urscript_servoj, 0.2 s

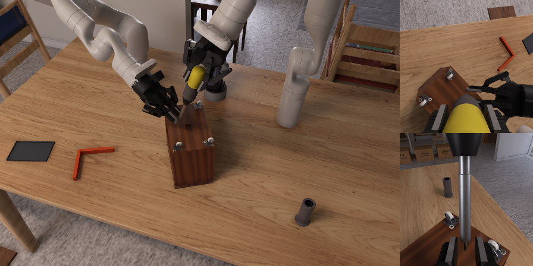R joints -38 50 -79 131 5 -11 53, 442 -8 264, 31 85 -43, 94 -34 0, 18. L joints -5 12 -33 77 -10 73 167, 473 75 437, 18 -39 -90, -24 -91 34, 37. Camera 1150 309 967, -67 -22 -71, -32 95 1
servoj([-0.6672, 0.8809, -1.3742, 2.2828, 0.0826, -0.2001, 0.9279]) # right
rq_move(201) # right
servoj([-0.0895, 0.2009, -0.5771, 1.3492, -0.1670, 1.2752, 2.9122]) # left
rq_move(145) # left

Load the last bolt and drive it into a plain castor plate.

servoj([-0.6636, 0.8863, -1.3675, 2.2892, 0.0862, -0.2102, 0.9308]) # right
rq_move(203) # right
servoj([-0.0908, 0.2013, -0.5782, 1.3535, -0.1715, 1.2708, 2.9146]) # left
rq_move(179) # left
